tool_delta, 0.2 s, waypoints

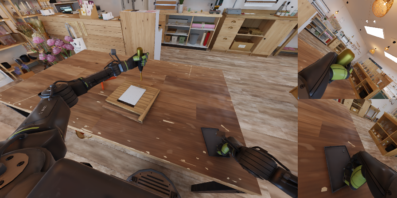R 353 540 166, -16 98 10, 74 5 67, 0, tips 17 37 107, 18 57 108, 7 44 74, -10 40 66, -22 39 59. L 7 273 588, 97 -6 -22, -21 15 -97, 0, tips 36 -63 102, 20 -35 72, 5 -34 72, -8 -29 67, -21 -28 67. Base. Head 17 47. Camera 543, 0 73 68, 100 0 0

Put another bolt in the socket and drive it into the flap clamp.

R499500502500500500500t500500500i500499500m500500500r500500499l500500500 L501500500500499500501t499497499i501492483m501489484r498485487l500489480 B500500500 E500500
